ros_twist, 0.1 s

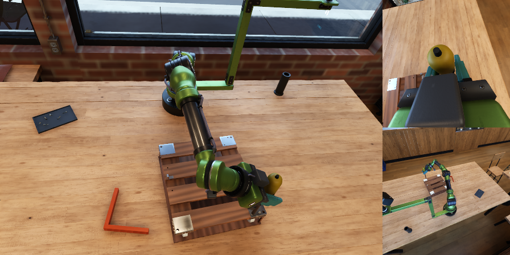R 565 169 210, -5 82 -57, 100 6 0, 40. Camera 837 -120 778, -66 14 -74, 12 99 8

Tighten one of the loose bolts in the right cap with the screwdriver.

twist: {linear: {x: 0.004, y: 0.002, z: -0.007}, angular: {x: 0.00, y: 0.00, z: 0.00}}
gripper: {position: 0.024}
